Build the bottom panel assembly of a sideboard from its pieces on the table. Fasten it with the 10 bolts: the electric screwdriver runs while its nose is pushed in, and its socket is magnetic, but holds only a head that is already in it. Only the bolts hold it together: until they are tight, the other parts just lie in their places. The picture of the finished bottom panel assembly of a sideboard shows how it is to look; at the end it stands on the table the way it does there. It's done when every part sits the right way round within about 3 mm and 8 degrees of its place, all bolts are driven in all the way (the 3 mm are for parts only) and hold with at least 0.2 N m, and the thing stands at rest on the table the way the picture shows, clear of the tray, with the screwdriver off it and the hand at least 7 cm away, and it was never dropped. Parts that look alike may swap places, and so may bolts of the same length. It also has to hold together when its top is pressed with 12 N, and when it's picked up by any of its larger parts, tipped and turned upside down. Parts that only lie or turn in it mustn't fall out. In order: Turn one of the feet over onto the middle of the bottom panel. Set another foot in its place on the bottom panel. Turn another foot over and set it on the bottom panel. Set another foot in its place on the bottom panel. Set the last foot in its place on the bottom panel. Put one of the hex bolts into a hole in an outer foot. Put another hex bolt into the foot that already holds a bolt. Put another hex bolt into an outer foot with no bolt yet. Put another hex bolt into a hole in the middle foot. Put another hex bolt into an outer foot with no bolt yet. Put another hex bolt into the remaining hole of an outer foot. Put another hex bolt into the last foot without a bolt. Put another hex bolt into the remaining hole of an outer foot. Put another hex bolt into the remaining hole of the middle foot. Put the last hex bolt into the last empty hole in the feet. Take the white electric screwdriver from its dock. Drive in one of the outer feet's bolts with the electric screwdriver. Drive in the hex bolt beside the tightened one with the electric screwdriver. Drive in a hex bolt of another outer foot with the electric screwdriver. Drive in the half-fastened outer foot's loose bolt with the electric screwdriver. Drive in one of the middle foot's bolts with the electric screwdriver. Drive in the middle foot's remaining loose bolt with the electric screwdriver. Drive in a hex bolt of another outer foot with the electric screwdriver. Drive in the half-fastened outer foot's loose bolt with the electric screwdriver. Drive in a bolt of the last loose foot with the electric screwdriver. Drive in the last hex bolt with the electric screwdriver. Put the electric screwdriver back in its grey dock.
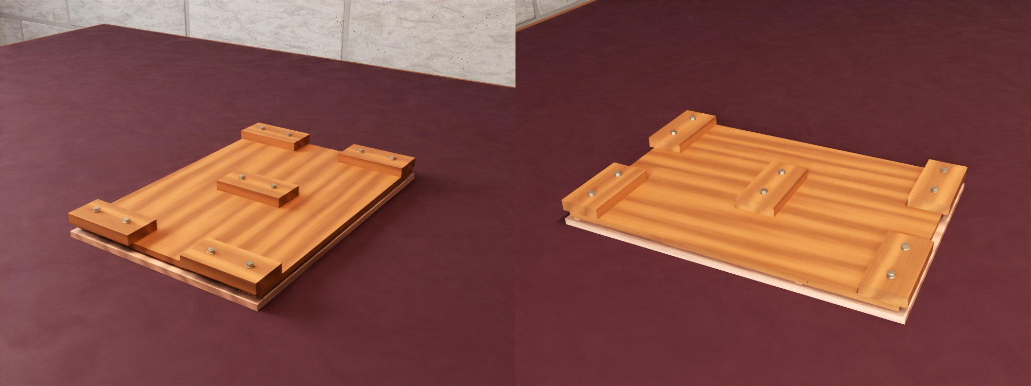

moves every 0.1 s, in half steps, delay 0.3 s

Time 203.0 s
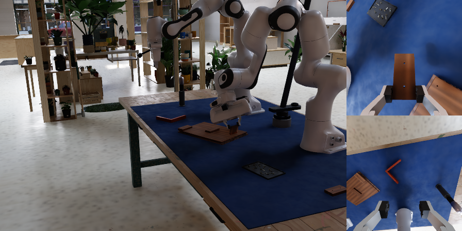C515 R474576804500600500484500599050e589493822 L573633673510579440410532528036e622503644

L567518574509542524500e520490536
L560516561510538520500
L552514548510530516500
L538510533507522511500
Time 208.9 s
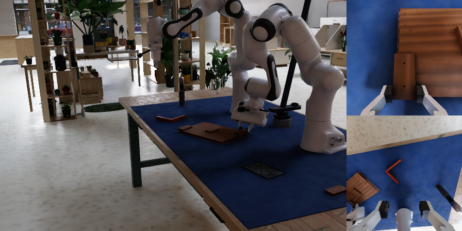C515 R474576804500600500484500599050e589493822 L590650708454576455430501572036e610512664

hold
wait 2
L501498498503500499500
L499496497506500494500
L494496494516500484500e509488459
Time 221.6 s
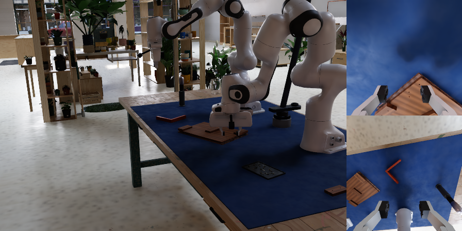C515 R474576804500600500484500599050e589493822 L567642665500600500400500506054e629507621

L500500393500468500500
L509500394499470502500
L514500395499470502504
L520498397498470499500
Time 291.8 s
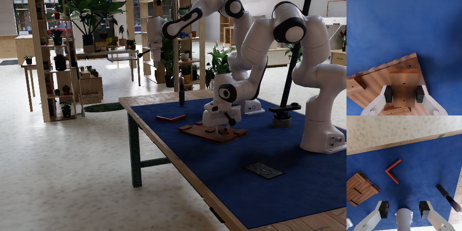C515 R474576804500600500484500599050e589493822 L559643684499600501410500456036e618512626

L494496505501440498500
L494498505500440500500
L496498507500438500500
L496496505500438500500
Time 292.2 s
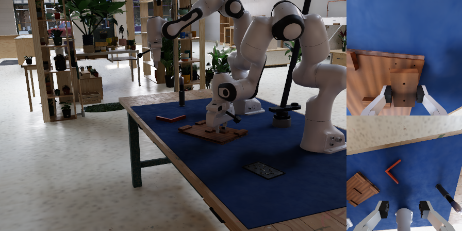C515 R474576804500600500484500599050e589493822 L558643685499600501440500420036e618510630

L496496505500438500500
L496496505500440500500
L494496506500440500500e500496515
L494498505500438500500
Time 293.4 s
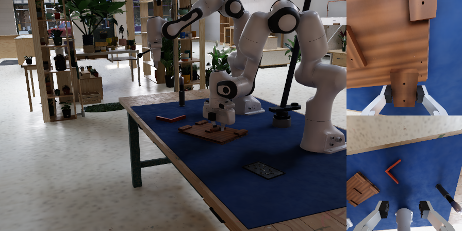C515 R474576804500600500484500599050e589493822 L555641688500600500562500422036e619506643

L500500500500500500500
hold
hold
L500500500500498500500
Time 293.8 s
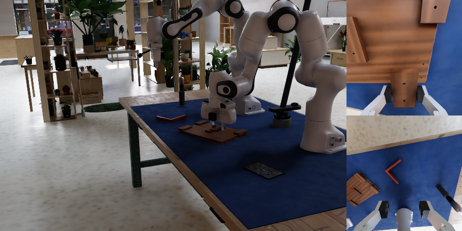C515 R474576804500600500484500599050e589493822 L555641689500600500569500428036e619506644

hold
hold
hold
hold
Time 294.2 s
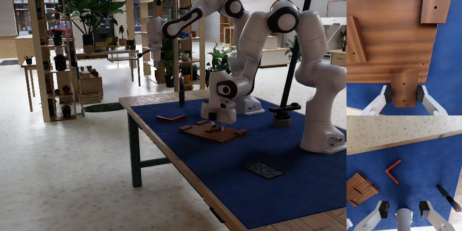C515 R474576804500600500484500599050e589493822 L555641689500600500570500429036e619506644

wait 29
L506504495
L514508488
L524514476
L531522468501502498500
L528526471
L522530478
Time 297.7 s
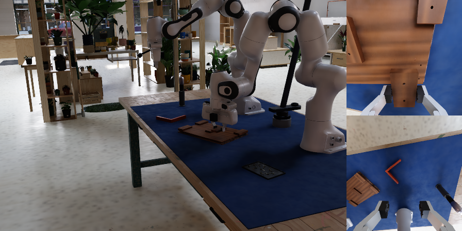C515 R474576804500600500484500599050e589493822 L557642687500600500570500428036e619506644

L512528487
L506526495e480516491
L500518500
L502512501
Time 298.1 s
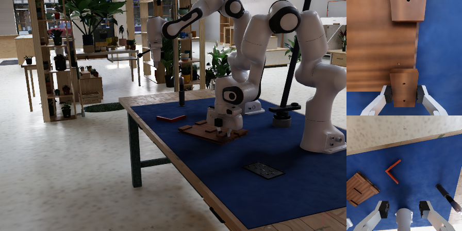C515 R474576804500600500484500599050e589493822 L562648682501600501569500428036e619506643

L500506500
hold
hold
hold
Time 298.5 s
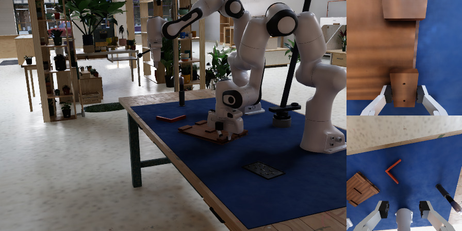C515 R474576804500600500484500599050e589493822 L563651681501600500569500428036e615509642

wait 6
L500502500500500500515
L500502500500500500514
L500500500
hold
hold
hold
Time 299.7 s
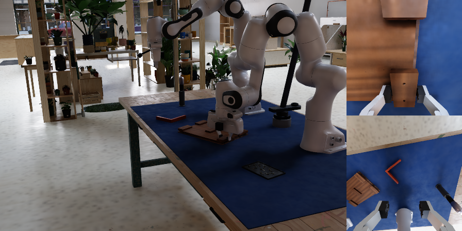C515 R474576804500600500484500599050e589493822 L563651681501600500569500428045e615509642

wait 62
L500498500
L500492500
L499484496500502500503
L497474489499506497500
L498466474497514495494
L496462459494524492494
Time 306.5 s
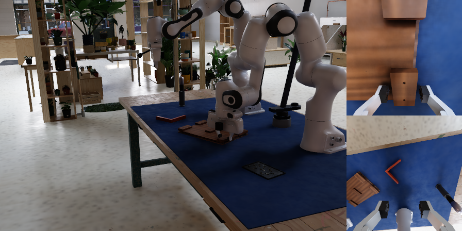C515 R474576804500600500484500599050e589493822 L563651681501600500569500428050e615509642

L495462437494536487500
L491464422492544485494
L492470405492550481494
L496476400490552478500
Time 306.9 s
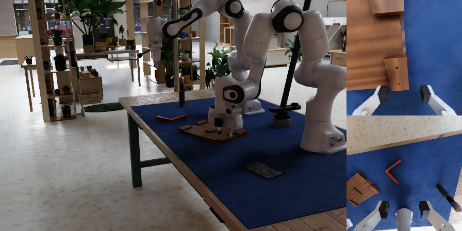C515 R474576804500600500484500599050e589493822 L562644676504600498561496421052e622505640

L502482396491552476494
L504486394491550474500e510502474
L511488392494550473494
L517488394495548471500
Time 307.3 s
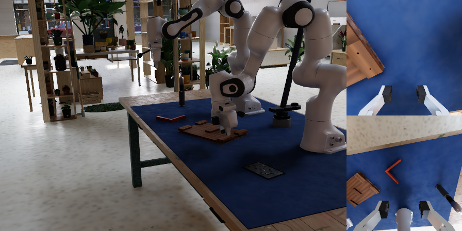C515 R474576804500600500484500599050e589493822 L561638658515598489528486405040e628501636

L521488395496548472494
L526492397498548468500
L532496399498546466494
L537500405498544466500
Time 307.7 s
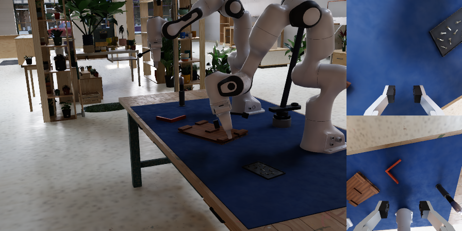C515 R474576804500600500484500599050e589493822 L563635636527594478488481403029e631502632

L538504413500538468495e500512473
L533508429501532471500
L525508447499524477500
L517508466499516485500
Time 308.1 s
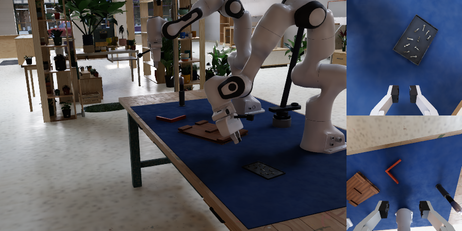C515 R474576804500600500484500599050e589493822 L570634615539586467452489413017e632502628

L510506482498508493500
L503502490499502497500
hold
hold
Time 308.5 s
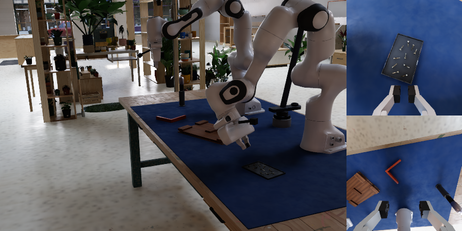C515 R474576804500600500484500599050e589493822 L576635603546579460435499424012e631505623

hold
hold
hold
hold
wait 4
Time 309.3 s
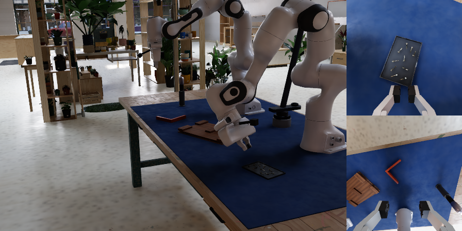C515 R474576804500600500484500599050e589493822 L576635602546579459435499424012e631505623

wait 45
L502502501500502500500
L507504498498506499500
L513508492494512498500
L526514483490522497500
L538522479489532494500
L553530473491542495500
L560534469492548493500
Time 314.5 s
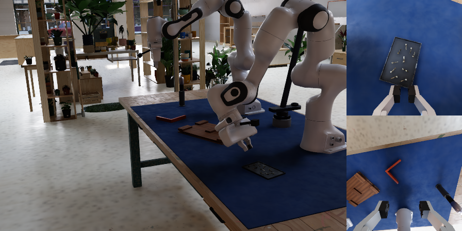C515 R474576804500600500484500599050e589493822 L577636601545578456431499427012e631505623

L558532470495546494500
L547526477499540496500
L535518484501528498500
L522512490501518498500
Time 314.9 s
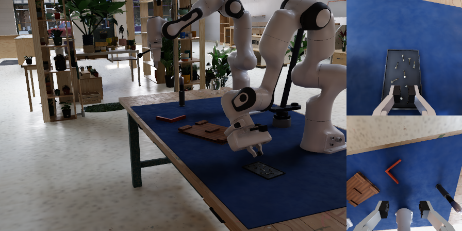C515 R474576804500600500484500599050e589493822 L587642596533572439414497450012e633504623

L511506497
hold
L500500500500500500500
hold
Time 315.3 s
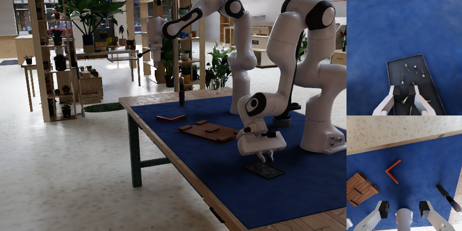C515 R474576804500600500484500599050e589493822 L595646592520572433404499471012e635503622

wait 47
L501500498
L501506496
L502514492
L504522489e495518471
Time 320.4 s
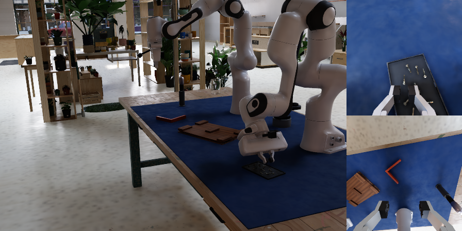C515 R474576804500600500484500599050e589493822 L595647592519572433404499472012e635503622

L502522486500498500500
L503520490
L501512496
L500508500
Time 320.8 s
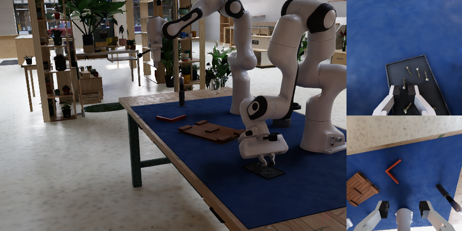C515 R474576804500600500484500599050e589493822 L596650590520572433404500471012e634505619

hold
L500504500
hold
L500502500
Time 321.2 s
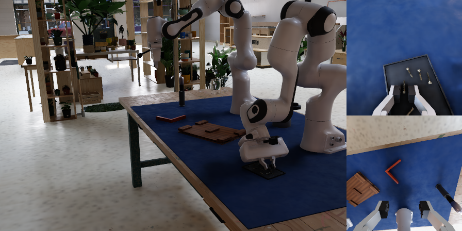C515 R474576804500600500484500599050e589493822 L596652589520572433404500471012e633508615

L500502500
hold
L500502500
L500502500500500500488
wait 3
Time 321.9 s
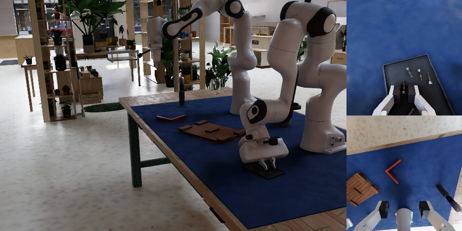C515 R474576804500600500484500599050e589493822 L596653589520572433404500471012e633508615

hold
L500500500
L500496500
L500486500
L500476500
L501474498
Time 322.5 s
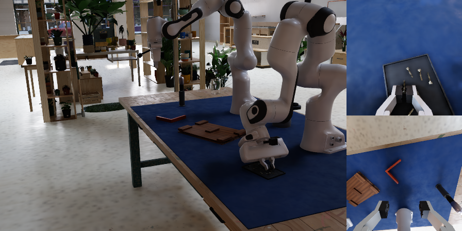C515 R474576804500600500484500599050e589493822 L596653589520572433404500471006e633508615

L501480498
L500488500
hold
hold
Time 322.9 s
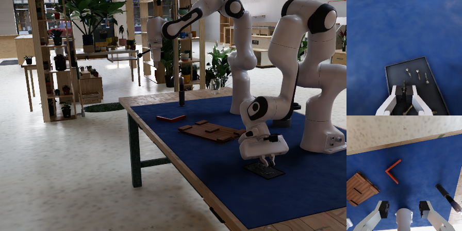C515 R474576804500600500484500599050e589493822 L596649589520572433404499471006e635505619

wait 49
L499500502501500498500
L494496506503500497500
L484492516505498491500
L471486524509496486500
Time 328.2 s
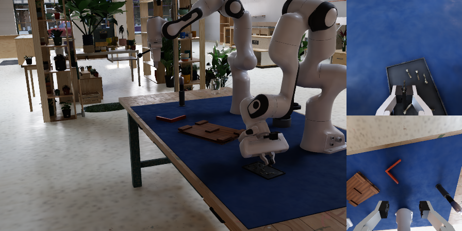C515 R474576804500600500484500599050e589493822 L596647589520572433404500471006e636504620

L460482540514494481500
L449476553520492477500
L443476568527492473500e480508502
L442480578534494473500
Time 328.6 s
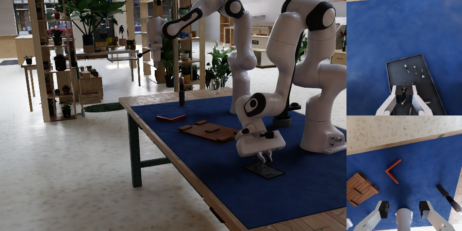C515 R474576804500600500484500599050e589493822 L593646592525573436405507470006e634504621

L442486582537494476500
L445488587540494481500
L451490589544496487500e480524477
L454490592547498492500
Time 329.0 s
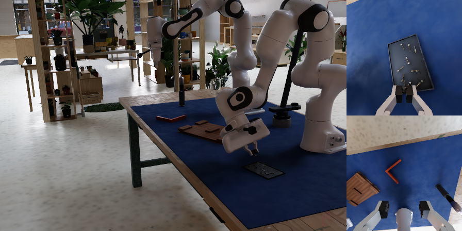C515 R474576804500600500484500599050e589493822 L582641606542577452410530469006e631505622

L460492594549498497500
L463492597552498502500
L467492597554500509500e505522459
L471492598556500516500
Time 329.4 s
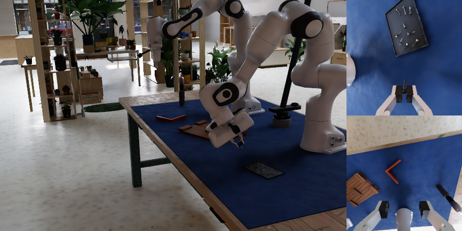C515 R474576804500600500484500599050e589493822 L571639625551583478414548480006e626510619

L475494597555502519500
L480498595553502525500
L485502592551502531500
L487506586550502535500
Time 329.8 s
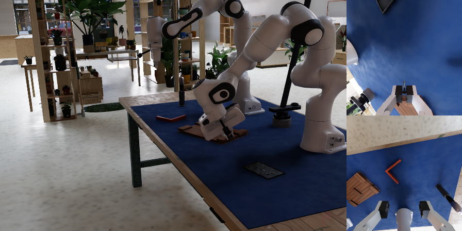C515 R474576804500600500484500599050e589493822 L564637646547588511412547499006e627514612

L490508579543502535500
L495510563534500532500
L497508549525500527500
L499506531517500520500
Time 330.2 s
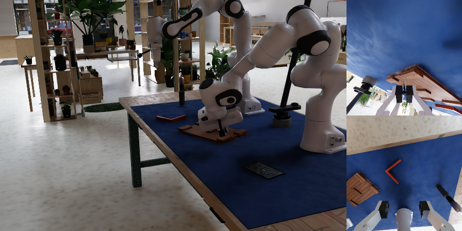C515 R474576804500600500484500599050e589493822 L560636665529586541404525516006e630521602

L499504516511500512500
L500502506
hold
hold
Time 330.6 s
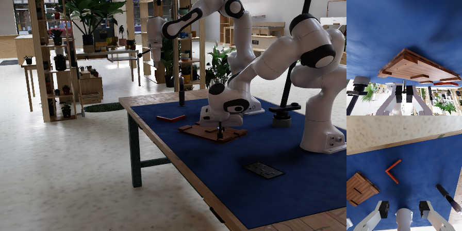C515 R474576804500600500484500599050e589493822 L558638676514581557402503519006e631529594

hold
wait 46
L500506500
L500512500
L499522502
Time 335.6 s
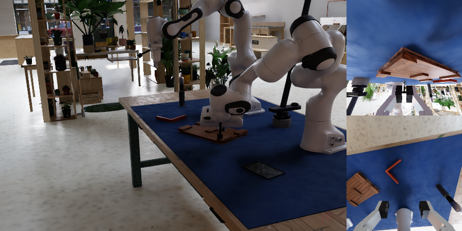C515 R474576804500600500484500599050e589493822 L558638677512580559402500519006e631530593

L500530500
L502530501
L500526500
L500518500
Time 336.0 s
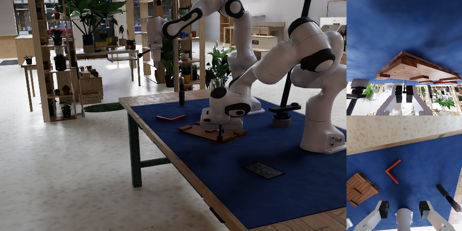C515 R474576804500600500484500599050e589493822 L558642677512580559402500519006e630532593

L500512500
L500508500
hold
L500502500
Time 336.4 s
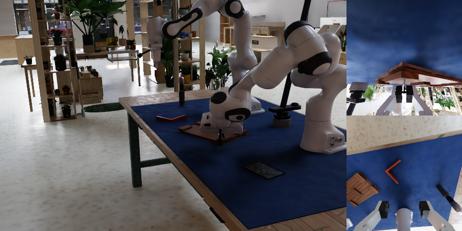C515 R474576804500600500484500599050e589493822 L558646677512580559402500519006e627535593

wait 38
L500500500500500500514
L500500500500500500506
hold
hold
hold
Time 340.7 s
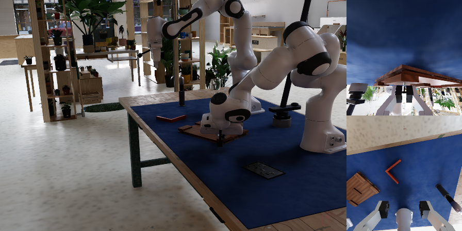C515 R474576804500600500484500599050e589493822 L558647677512580559402500519006e626535593

hold
L500498500
L499494496499498497500
L501486492497498495496
